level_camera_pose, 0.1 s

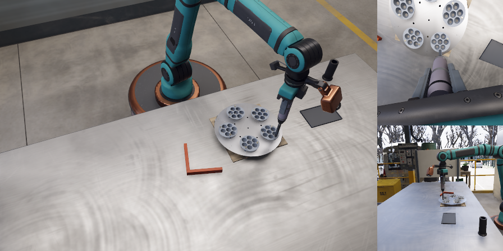R 335 836 753, 0 100 -1, 60 1 80, 32. Base. Camera 1046, 0 78 63, 100 0 0
R584709438500600499560501580032 B500500500

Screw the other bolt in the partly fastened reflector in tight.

R584709438500600499560501580001
